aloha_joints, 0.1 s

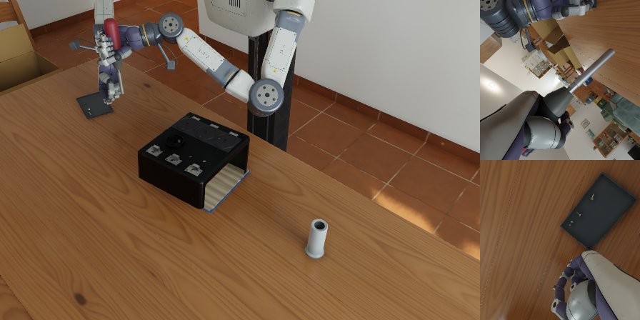R joints 64 61 -91 112 -115 44 -19, 519 -171 851, 36 82 -44, 5 -49 -87, 0, tips 18 39 106, 19 51 108, 7 45 63, -10 43 56, -22 42 51. L joints 44 17 -54 116 4 -55 -56, 596 -50 1084, 100 3 -4, -2 98 21, 0, tips 36 -60 105, 19 -34 73, 5 -35 74, -9 -28 70, -21 -27 70. Torso joints 703. Base. Camera 1078 919 1611, -55 -50 -66, -67 74 0
[0.772, 0.301, -0.947, 2.028, 0.063, -0.961, -0.983, 0.00, 0.036, -0.060, 0.105, 0.019, -0.034, 0.073, 0.005, -0.035, 0.074, -0.009, -0.028, 0.070, -0.021, -0.027, 0.070, 1.120, 1.059, -1.587, 1.950, -2.015, 0.771, -0.329, 0.00, 0.018, 0.039, 0.106, 0.019, 0.051, 0.108, 0.007, 0.045, 0.063, -0.010, 0.043, 0.056, -0.022, 0.042, 0.051, 0.703, 0.000, 0.000, 0.000]

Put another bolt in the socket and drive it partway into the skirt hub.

[0.782, 0.285, -0.958, 2.009, 0.080, -0.943, -0.987, 0.00, 0.034, -0.071, 0.098, 0.021, -0.044, 0.057, 0.006, -0.043, 0.051, -0.010, -0.041, 0.047, -0.023, -0.041, 0.048, 1.039, 1.084, -1.572, 1.955, -2.157, 0.525, -0.428, 0.00, 0.018, 0.043, 0.105, 0.020, 0.046, 0.104, 0.007, 0.045, 0.063, -0.010, 0.043, 0.056, -0.021, 0.042, 0.051, 0.703, 0.000, 0.000, 0.000]
